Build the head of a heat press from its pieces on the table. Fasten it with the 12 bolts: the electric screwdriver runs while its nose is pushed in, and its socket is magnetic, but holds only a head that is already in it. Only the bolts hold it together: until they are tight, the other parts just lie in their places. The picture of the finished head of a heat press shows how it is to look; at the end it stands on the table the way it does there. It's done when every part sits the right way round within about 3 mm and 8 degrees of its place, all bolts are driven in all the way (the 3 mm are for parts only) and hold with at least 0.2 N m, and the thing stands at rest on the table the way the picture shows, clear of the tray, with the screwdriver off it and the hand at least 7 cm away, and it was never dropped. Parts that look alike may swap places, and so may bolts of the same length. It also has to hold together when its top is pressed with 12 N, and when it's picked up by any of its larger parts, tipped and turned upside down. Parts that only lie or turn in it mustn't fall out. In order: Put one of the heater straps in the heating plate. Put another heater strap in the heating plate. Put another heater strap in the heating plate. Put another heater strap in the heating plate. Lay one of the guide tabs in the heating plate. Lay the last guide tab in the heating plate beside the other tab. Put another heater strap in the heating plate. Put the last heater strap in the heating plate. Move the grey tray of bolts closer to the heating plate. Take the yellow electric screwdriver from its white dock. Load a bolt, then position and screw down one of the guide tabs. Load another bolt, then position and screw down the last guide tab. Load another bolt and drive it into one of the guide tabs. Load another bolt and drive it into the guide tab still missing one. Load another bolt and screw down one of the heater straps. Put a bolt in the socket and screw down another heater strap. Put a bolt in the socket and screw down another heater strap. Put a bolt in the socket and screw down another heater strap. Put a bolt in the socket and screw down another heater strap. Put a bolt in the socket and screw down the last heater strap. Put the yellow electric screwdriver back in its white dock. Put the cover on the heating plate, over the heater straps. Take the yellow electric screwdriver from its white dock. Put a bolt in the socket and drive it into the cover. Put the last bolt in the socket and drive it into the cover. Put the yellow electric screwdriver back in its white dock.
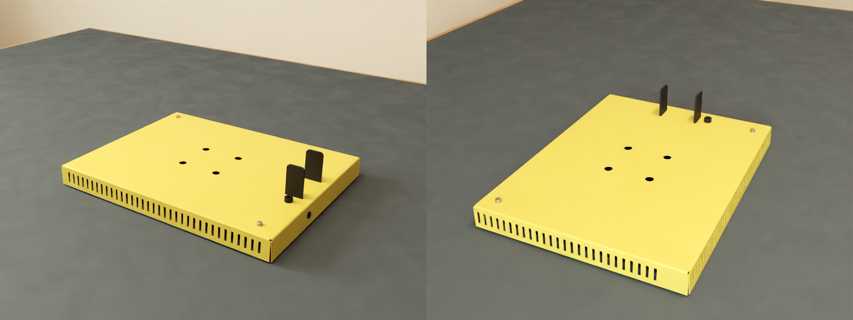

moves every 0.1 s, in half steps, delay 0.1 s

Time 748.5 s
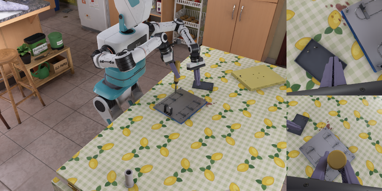C537 R550724591542591497492501400031e475664533 L594781647516594470412500453002e562706738

R520508533 L474478469484466526500
R513516521 L466492459482454536500
R505520509 L459500454479448541500e506504492
R501512503 L458498453480446546500
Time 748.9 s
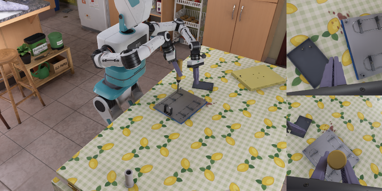C537 R554726598542591497492501400031e482664538 L589776641507593463428479433002e563706737

L459494454483446549500
L459496454486448551500
L460496452488450552500
L458494451490450552500
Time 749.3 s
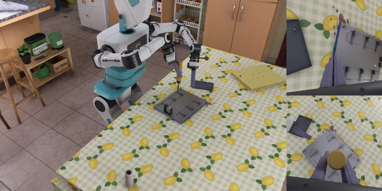C537 R554728598542591497492501400031e482665538 L580775631491587452473451417002e564708735

L458494453494452554500
L458494453495454557500
L460492452498456558500
L460490452500458559500
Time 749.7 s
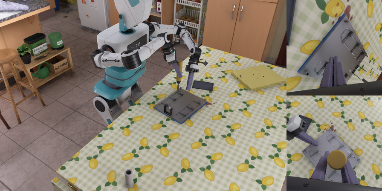C537 R554728598542591497492501400031e482665538 L570774620477578441527447419002e565712731

L458490451504460561500e510516478
L455490454505462562500
L456488456506466560500
L456488456507472553500
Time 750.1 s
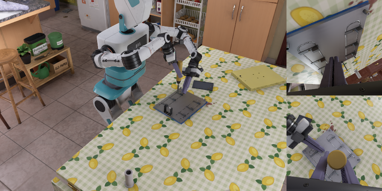C537 R554728598542591497492501400031e482665538 L561772610463566434569473433002e567716726

L461486459506478540500
L472482465504488521500
L481480474500496509500
L490488487501500503500
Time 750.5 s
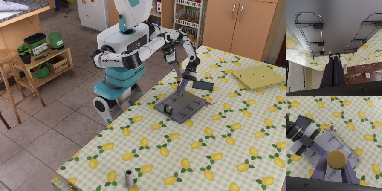C537 R554728598542591497492501400031e482665538 L553769601455556430584499446002e569720721

L497496497
hold
hold
hold
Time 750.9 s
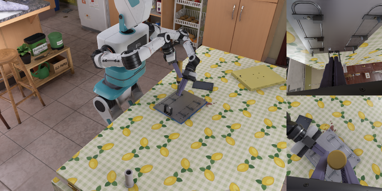C537 R554728598542591497492501400031e482665538 L552767599455556431584500446002e569720719

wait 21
L500498500
L500494500
R500498500500506500500 L501488498
R499498497500528500500 L501486498
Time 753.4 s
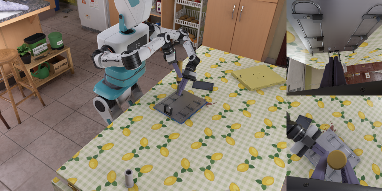C537 R554728598542591497491501400031e482665538 L552767599455556431584500446002e569720719

R498498495500548500500 L498488499
R498498495500558500500
R498500495500560500500
R498502495498558499500 L500496500497500501500
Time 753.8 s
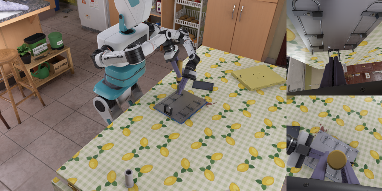C537 R554728597539591485461501408031e486662544 L552765599455557431584500446002e570719719

R495500496500558500500
R495500496500560500500 L500496500
R495502496498560499500e522488549
R495502496500558500500
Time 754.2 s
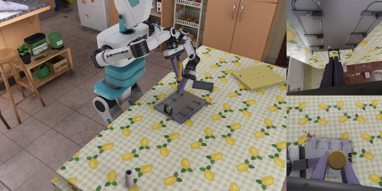C537 R553727596528591469425501434031e492659555 L552765599455556431584500446002e569719719

R493500497500558500500
R493500497500558500500
R494500499500552500500
R497500501500530500500
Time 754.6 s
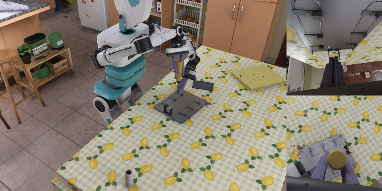C537 R552728595509591460402501479031e497658564 L552765599455556430584500446001e570719719

R499500502500510500500
hold
hold
R500500500
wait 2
R500500500500496500500
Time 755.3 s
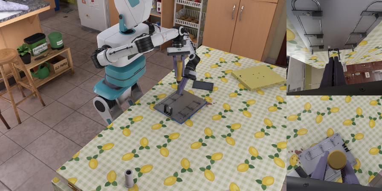C537 R552728595506591459401501487031e498659567 L552765599455556430584500446002e569719719

R502500501500480500500
R502498501500462500500
R502498501500454500500
R504500502500452500500
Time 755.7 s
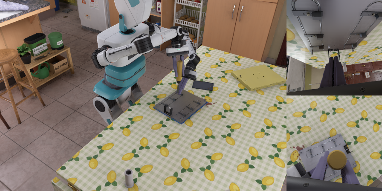C537 R552728595512591460404501473031e497658564 L552765599455556430584500446001e569719719

R505500502499452502500
R504498502500456500500
R502498501500474500500
R500498500
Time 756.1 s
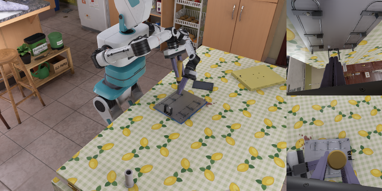C537 R553728595526591467420501440031e493658556 L552765599455556430584500446001e569719719

hold
hold
hold
hold
hold
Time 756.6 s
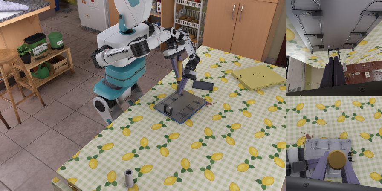C537 R553728595526591468422501438031e493659556 L552765599455556430584500446002e569719720

hold
L500502500500500500514
L500502500500500500508
hold
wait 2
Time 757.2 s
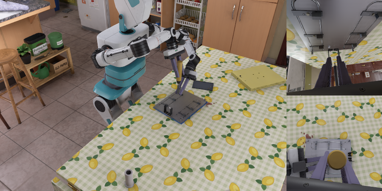C537 R553728595526591468422501438031e493659556 L552765599455556430584500446009e569719719

hold
hold
L504510511501500498500
L512522527503500497500
L523524547512504488500
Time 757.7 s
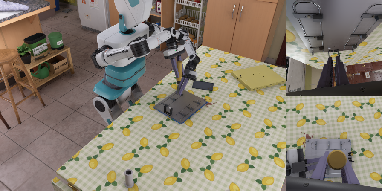C537 R553728595526591468422501438031e493659556 L552767601455556431584500446009e569719720

R499498502500498500500 L535516564523508473500
R491502500501488503500 L542504578534514463500
R482508501503474503500 L545492586543516458500
R471514502505456504500 L546484588547518458500e516448494
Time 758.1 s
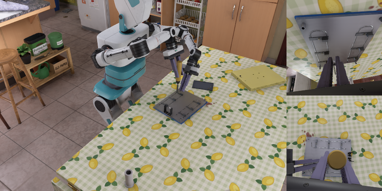C537 R552729596527591470426500433031e492659555 L561769615465577446579493439009e569713725

R461520504504442506500 L546480588547520458500
R456522505503436503500e458518437 L549478587548520460500
R456520507502434501500 L547478587549520463500
R454522506500432500500 L539480570542518470500
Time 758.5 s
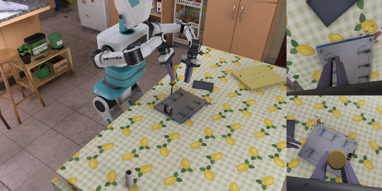C537 R543733597535593487462501407031e484662542 L571764634488597480567493426009e572703723

R453524503499434497500 L528486550530514481500
R460536502498444495500 L516494527517508490500
R472548503498458495500
R485550500499476497500 L499500502503500499500
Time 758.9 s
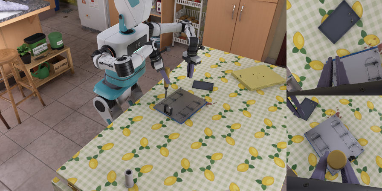C537 R534741598541591503507501400031e474670529 L577762643500600499560499420009e574700719

R495542496500490500500
R499524497
R500508500 L500500500
hold
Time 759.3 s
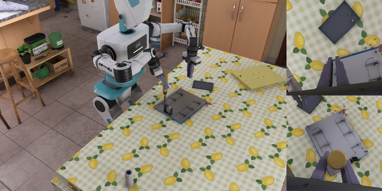C537 R533748598541591507515500401031e472677526 L576762643500600500560500420009e574700719

hold
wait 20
R501502498e496496498
R499504497
R499506497
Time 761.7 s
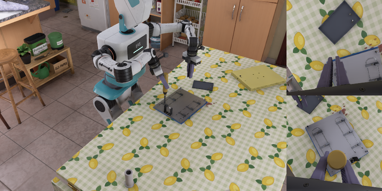C537 R533749598541591506515500401031e472677526 L576762643500600500560500420009e574700719

R498506499
hold
hold
hold
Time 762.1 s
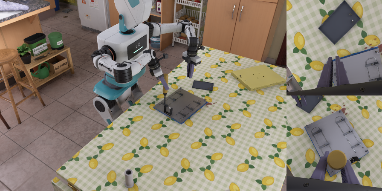C537 R533750597541591507515500401031e472677526 L576762643500600500560500420009e574701719

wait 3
R500500500
R500504500
R500508500
hold
hold
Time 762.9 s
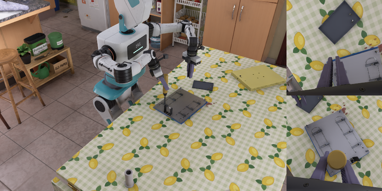C537 R533751597541591507515501401031e472678526 L576762643500600500560500420009e574700719

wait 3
R501504498
hold
R501506498
R500510500
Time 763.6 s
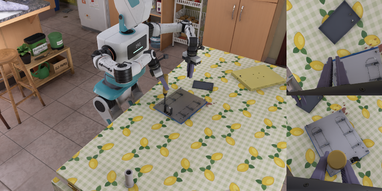C537 R533751597541591507515501401031e472678526 L576762643500600500560500420009e574701719

R500512500
R500512500
R501512498
hold
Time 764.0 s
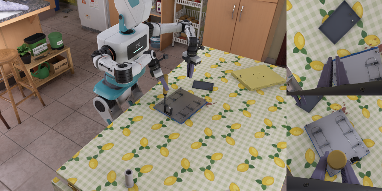C537 R533751597541591506515500401031e472678526 L576762643500600500560500420009e574701719

R501512498
hold
hold
hold
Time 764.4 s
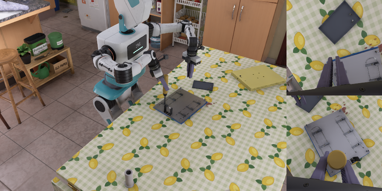C537 R533752597541591507515500401031e472678526 L576762643500600500560500420009e574701719

hold
R500512500
hold
hold
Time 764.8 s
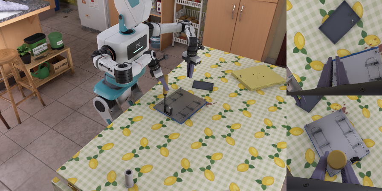C537 R533752597541591506515500401031e472678526 L576762643500600500560500420009e574701719

hold
R503512499
hold
R501512498
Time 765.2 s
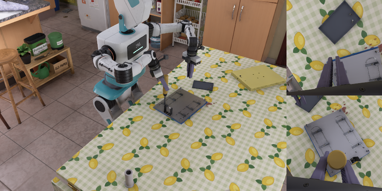C537 R533752597541591506515500401031e472678526 L576762643500600500560500420009e574701719

hold
R501512498
hold
R501514498
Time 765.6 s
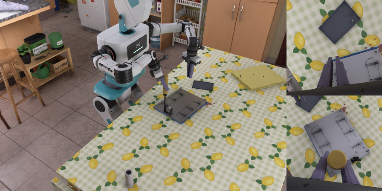C537 R533752597541591507515500401031e472678526 L576762643500600500560500420009e574701719

hold
hold
R501514498
hold
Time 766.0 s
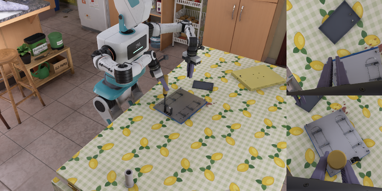C537 R533752597541591507515500401031e472679526 L576762643500600500560500420009e574701719

R501514498
hold
R501514498
hold
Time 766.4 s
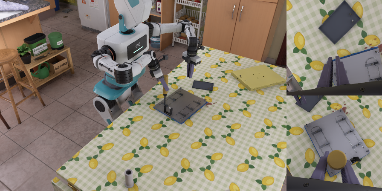C537 R533752598541591507516500401031e472679526 L576762643500600500560500420009e574701719

hold
hold
hold
hold
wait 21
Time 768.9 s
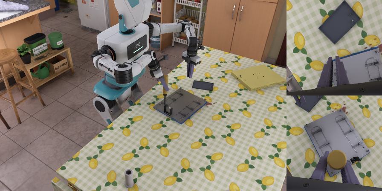C537 R533752597541591507515500401031e472679526 L576762643500600500560500420009e574701719

hold
hold
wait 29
R501508498
R501488498
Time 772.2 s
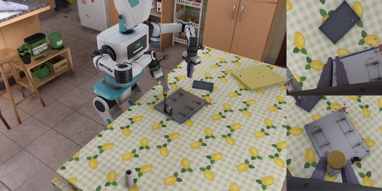C537 R533752597541591507515500401031e472679526 L576762643500600500560500420009e574701719

R497466492500502500500
R492452474501510503500
R483450455504520506500
R477468429507530510500e438486472
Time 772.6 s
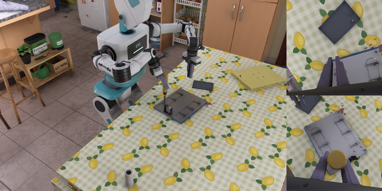C537 R532746595540591506512501401031e469675525 L577762643500600500560500420009e574701719

R470482410508538512500
R467486402507542514500
R466486404505542513500
R464484403504542511500e427500483
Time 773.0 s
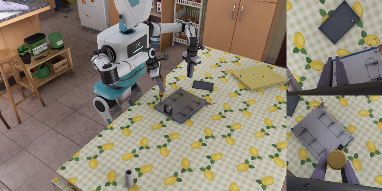C537 R527741579534594502489506401031e454674519 L576762643500600500560500420009e574700719

R461484402504542511500
R462486402503542512500
R464488403501544512500
R464484403500544509500
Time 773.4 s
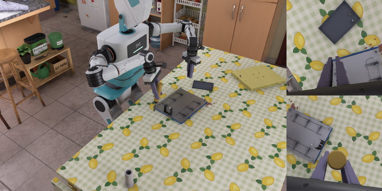C537 R518738555524597496454508412031e438676516 L576762643500600500560500420009e574700719

R464482403499542508500e454500499
R466482404499542508500
R466482404497544507500
R463486405497544507500
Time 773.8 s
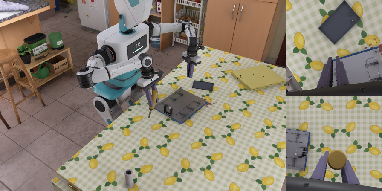C537 R510735534516598490428505431031e428677516 L576762643500600500560500420009e574700719

R462486404495544506500
R465486401493544506500e484498502
R467486402493542506500
R466484404493542506500
